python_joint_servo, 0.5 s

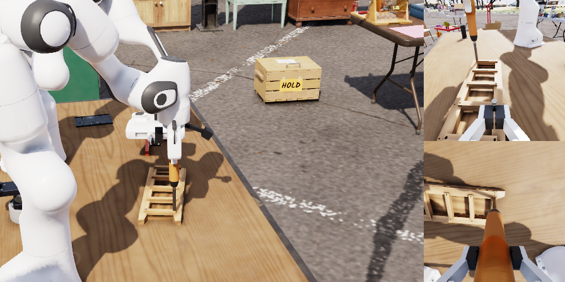R joints 18 -11 15 150 4 41 41, 419 -131 217, 0 0 -100, -20 -98 0, 34. L joints -44 33 43 142 61 67 21, 419 163 124, -25 -96 -14, -97 26 0, 2. Camera 111 -1511 940, 26 86 -43, 96 -28 2
right.servo_j([0.319, -0.190, 0.256, 2.610, 0.075, 0.717, 0.716])
right.gripper.move(0.034)
left.servo_j([-0.760, 0.577, 0.749, 2.476, 1.073, 1.177, 0.367])
left.gripper.move(0.002)

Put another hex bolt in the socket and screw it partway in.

right.servo_j([0.320, -0.223, 0.296, 2.639, 0.018, 0.692, 0.799])
right.gripper.move(0.000)
left.gripper.move(0.000)
